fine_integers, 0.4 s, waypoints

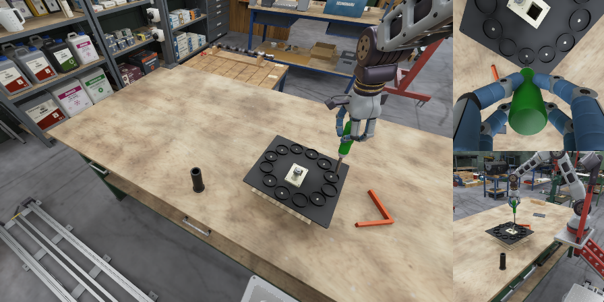R 790 114 290, 6 -16 -98, 87 49 -3, 10, tips 20 -13 143, 18 13 143, -18 8 143, -18 -12 143. Base. Head 29 48. Camera 248 229 684, 58 33 -74, 49 -87 0
78976,11394,29030,15124,25919,-1659,954,2016,-1270,14312,1842,1283,14343,-1842,841,14259,-1842,-1156,14267,0,0,0,5104,8375

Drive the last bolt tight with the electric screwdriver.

79147,11637,28944,15205,25952,-1826,0,1843,961,13108,1842,-2320,12044,-1842,-2263,12158,-1842,2124,12093,1,6,1,5080,8375
